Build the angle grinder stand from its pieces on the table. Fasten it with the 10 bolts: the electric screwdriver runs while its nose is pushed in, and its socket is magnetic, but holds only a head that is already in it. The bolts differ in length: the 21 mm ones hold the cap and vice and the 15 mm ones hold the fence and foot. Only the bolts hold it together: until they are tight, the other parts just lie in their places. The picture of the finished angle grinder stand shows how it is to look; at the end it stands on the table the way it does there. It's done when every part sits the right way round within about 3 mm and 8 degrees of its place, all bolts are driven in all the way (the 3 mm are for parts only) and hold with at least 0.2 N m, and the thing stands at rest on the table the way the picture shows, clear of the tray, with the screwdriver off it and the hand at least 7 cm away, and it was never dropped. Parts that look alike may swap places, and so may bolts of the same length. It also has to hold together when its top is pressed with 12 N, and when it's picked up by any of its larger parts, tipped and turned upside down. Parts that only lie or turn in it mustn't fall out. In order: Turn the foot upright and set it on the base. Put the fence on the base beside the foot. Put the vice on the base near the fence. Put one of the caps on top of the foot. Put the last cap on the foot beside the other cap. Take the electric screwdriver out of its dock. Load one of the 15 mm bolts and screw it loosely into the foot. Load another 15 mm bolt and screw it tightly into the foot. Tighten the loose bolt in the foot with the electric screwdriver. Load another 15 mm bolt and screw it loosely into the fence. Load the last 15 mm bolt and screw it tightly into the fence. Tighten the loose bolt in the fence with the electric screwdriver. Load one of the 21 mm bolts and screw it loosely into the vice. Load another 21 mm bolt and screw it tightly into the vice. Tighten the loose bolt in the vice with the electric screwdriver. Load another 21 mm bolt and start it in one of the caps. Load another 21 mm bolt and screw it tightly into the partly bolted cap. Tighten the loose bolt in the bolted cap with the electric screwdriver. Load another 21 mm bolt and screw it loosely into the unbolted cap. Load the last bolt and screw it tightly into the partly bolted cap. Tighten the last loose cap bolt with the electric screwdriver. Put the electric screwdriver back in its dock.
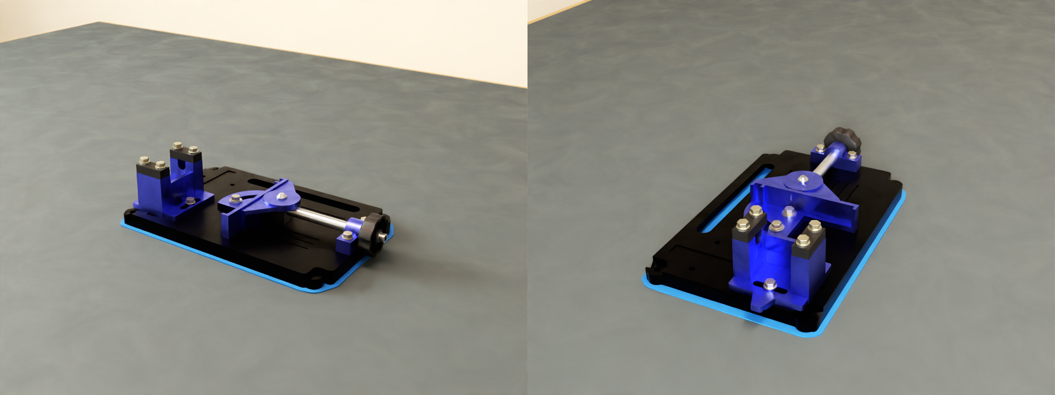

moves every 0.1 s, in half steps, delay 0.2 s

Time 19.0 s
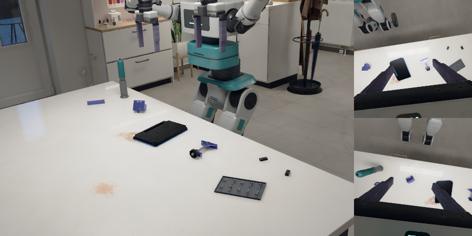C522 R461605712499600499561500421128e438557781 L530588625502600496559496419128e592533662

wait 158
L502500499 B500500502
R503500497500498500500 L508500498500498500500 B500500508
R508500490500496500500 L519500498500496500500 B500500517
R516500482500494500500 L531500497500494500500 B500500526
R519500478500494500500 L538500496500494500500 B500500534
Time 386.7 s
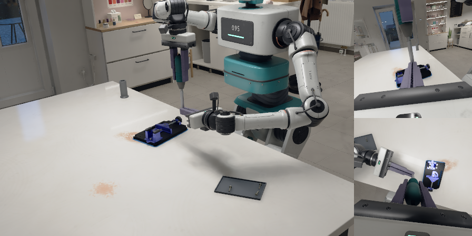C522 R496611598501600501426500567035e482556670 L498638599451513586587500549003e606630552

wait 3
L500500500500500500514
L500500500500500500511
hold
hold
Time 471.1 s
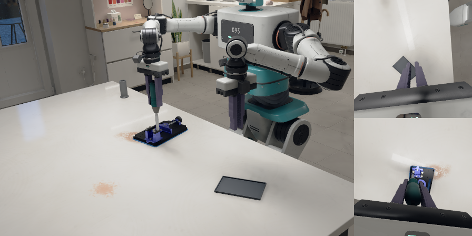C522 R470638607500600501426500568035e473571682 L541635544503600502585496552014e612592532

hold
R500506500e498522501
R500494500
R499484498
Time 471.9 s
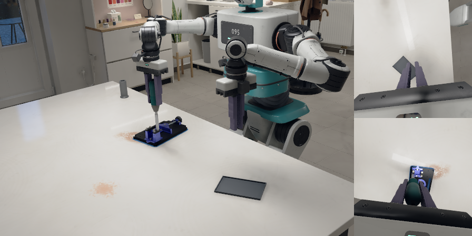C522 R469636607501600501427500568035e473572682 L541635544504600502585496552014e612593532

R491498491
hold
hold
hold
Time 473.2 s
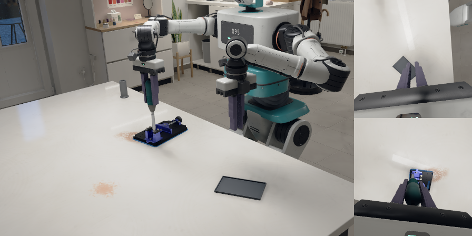C522 R467635604501600500427500568035e475572678 L541636544503600502585496552014e612593532

R500506500
R500498500
hold
hold
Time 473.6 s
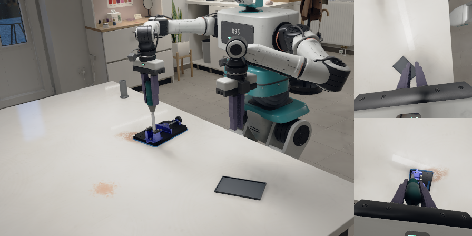C522 R467635604501600500427500568035e475572679 L541635544503600502585496552014e612593532

hold
hold
hold
hold
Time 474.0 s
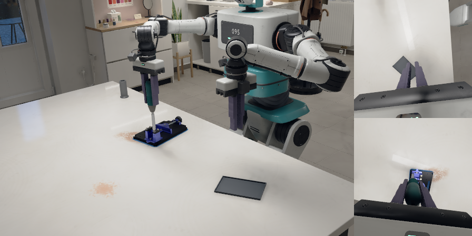C522 R467635604501600500427500568035e475572679 L541636544503600502585496552014e612593532

R502498499
R504500498
hold
R503502501
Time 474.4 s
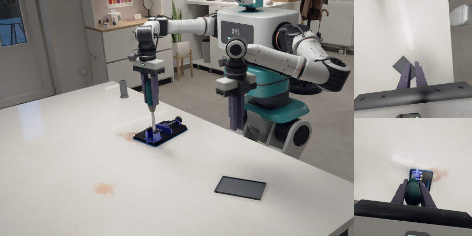C522 R467635604501600500427500568035e475572679 L541635544503600502585496552014e612593532

hold
R500506500
R498510501
R500514500
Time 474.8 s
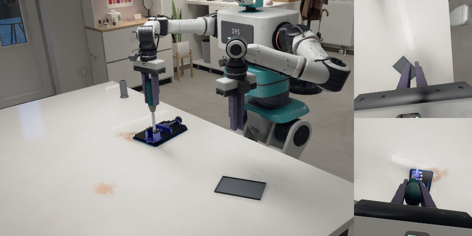C522 R467635604500600500427500568035e475572679 L541635544503600502585496552014e612593532

R500514500
hold
hold
hold
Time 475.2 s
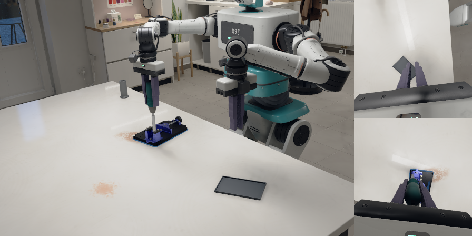C522 R467637604500600500427500568035e475573679 L541635544503600502585496552014e612593532

hold
hold
R500508500
R500510500
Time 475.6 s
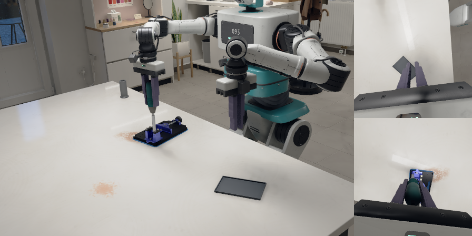C522 R467637604500600500427500568035e475573679 L541635544503600502585496552014e612593532

R500510500
R500510500
R500510500
R500510500
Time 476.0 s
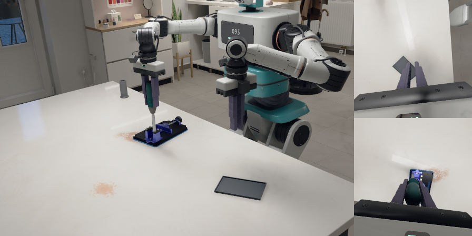C522 R467637604500600500427500568035e475573679 L541635544503600502585496552014e612593532

R500510500
R500510500
R500510500
R500510500
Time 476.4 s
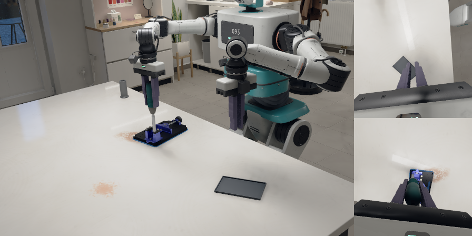C522 R467637604500600500427500568035e475573679 L541635544503600502585496552014e612593532

R500512500
hold
hold
hold
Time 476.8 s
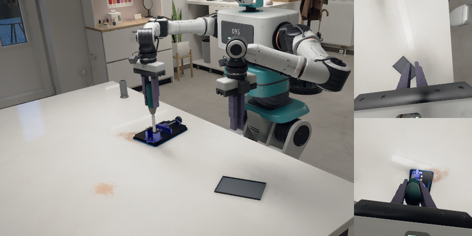C522 R467638604500600501427500568035e475573679 L541635544503600502585496552014e612593532

R500510500
R500512500
hold
hold
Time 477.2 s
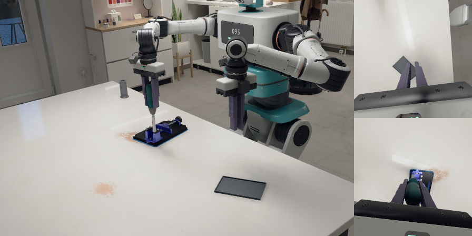C522 R467638604500600501427500568035e475573679 L541635544503600502585496552014e612593532

hold
R500510500
R500512500
hold
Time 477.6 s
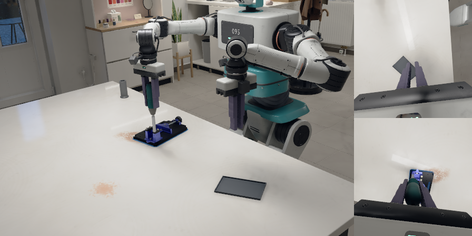C522 R467638604500600501426500567035e475573678 L541635544503600502585496552014e612593532

hold
hold
hold
hold
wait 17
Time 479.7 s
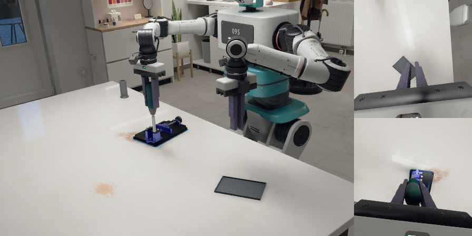C522 R467638604500600501427500568035e475573678 L541635544503600502585496552014e612593532

hold
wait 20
R500502500
R500484500
R500462500
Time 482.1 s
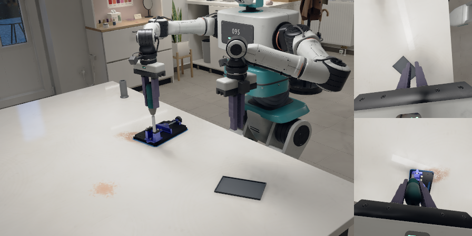C522 R467638604500600501427500568035e475573678 L541635544503600502585496552014e612593532

R499438503
R495430518500502500500
R487438539
R477456566
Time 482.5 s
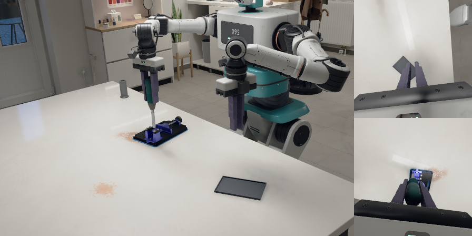C522 R467631604501600500427500568035e475570678 L541635544503600502585496552014e612593532

R471480586
R467496595
R467500597
R467498597
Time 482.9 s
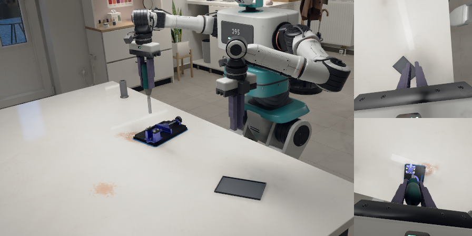C522 R462622617500600500427500569035e471566691 L541635544503600502585496552014e612593532

R468498598
R468498598
R467498597
R467496597
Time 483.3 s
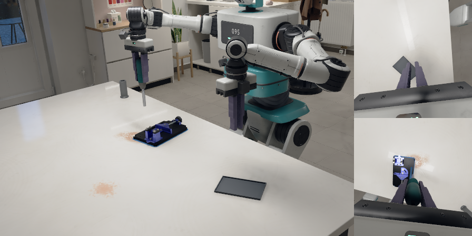C522 R455622638500600500427500568035e468568711 L541635544503600502585496552014e612593532

R469496596
R469496596
R467498597
R467498597
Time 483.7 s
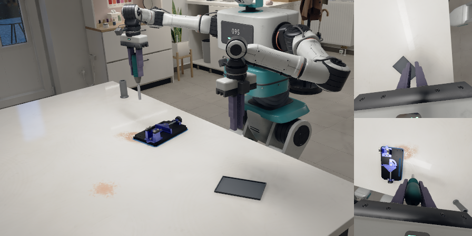C522 R448621660500600500427500568035e470570730 L541635544503600502585496552014e612593532

R469498596
R469498596
R470498598
R469498596
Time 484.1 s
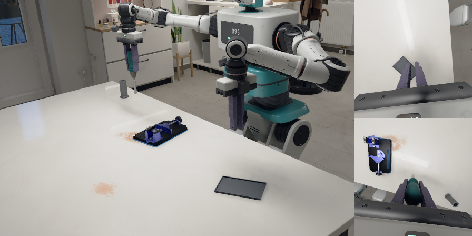C522 R441621681501600500427500568035e475572745 L541635544503600502585496552014e612593532

R468498594
R468498594
R469498596
R467496597
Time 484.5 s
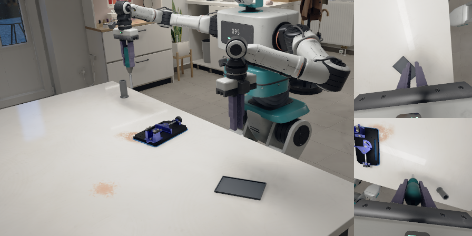C522 R434621702501600500427500568035e482575757 L541635544503600502585496552014e612593532

R466496597
R466498597
R467498597
R466498593
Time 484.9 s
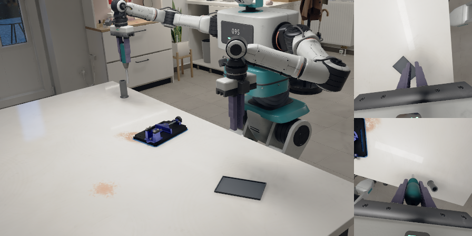C522 R427621724501600500427500568035e487576763 L541635544503600502585496552014e612593532

R467498590
R472498581
R477498570
R482498552
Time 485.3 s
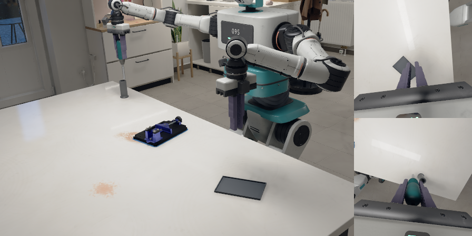C522 R419621744501600500427501568035e488576765 L541635544503600502585496552014e612593532

R486496537
R490496522
hold
R500498500500500500500
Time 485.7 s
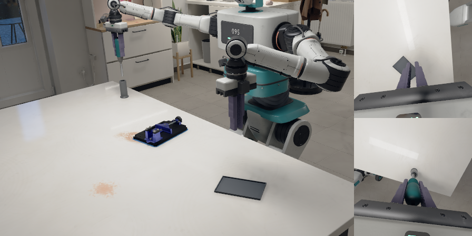C522 R415622757501600500427500569035e487576764 L541635544503600502585496552014e612593532

hold
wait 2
R499500498
R501510497
R502526499500498500500
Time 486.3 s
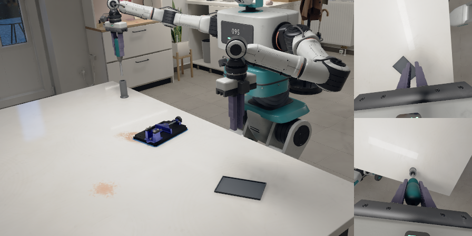C522 R415622758501600500427500568035e487575763 L541635544503600502585496552014e612593532

R503542501
R503552501
R500558500
R499560498
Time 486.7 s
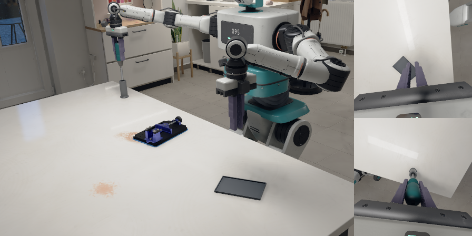C522 R415629758501600500427500568035e488577765 L541635544503600502585496552014e612593532

R500558500
R502550499
R502538499
R500524500
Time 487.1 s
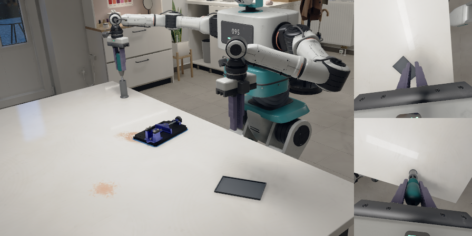C522 R415642758501600500427500568035e490580767 L541635544503600502585496552014e612593532

R500510500
hold
R500498500
hold
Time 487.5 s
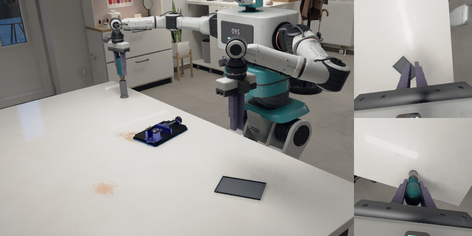C522 R415648758501600500427500568035e490581767 L541635544503600502585496552014e612593532

hold
R502500499
R502504499
R500508500
